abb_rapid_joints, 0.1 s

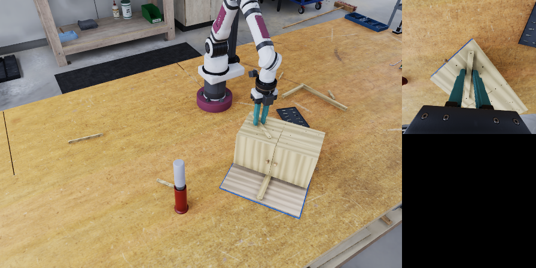R joints 8 21 105 -17 63 -13, 376 -51 173, 0 0 -100, 21 98 0, 19. Camera 1007 -669 880, -64 38 -67, 50 86 1
MoveAbsJ [7.8,21.4,105.1,-16.8,63.0,-12.9], vmax, fine, tool0;
g_MoveTo 18.6;

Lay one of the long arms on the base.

MoveAbsJ [7.6,19.7,105.8,-17.2,64.1,-13.1], vmax, fine, tool0;
